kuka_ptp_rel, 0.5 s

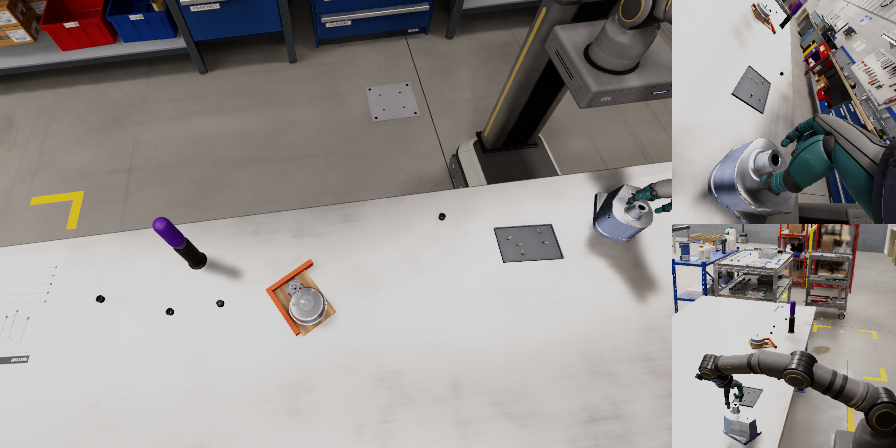R joints -8 61 -30 53 -8 86 106, 545 -154 115, -8 3 -100, -46 -89 1, 30, tips 13 10 105, 13 68 105, 5 37 62. Torso joints 505. Base. Camera 881 -871 870, -46 2 -89, 12 99 -4

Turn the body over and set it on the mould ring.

PTP_REL {A1 -0.22, A2 0.70, A3 0.21, A4 0.93, A5 0.01, A6 -1.66, A7 0.36}
GRIP(29.8)
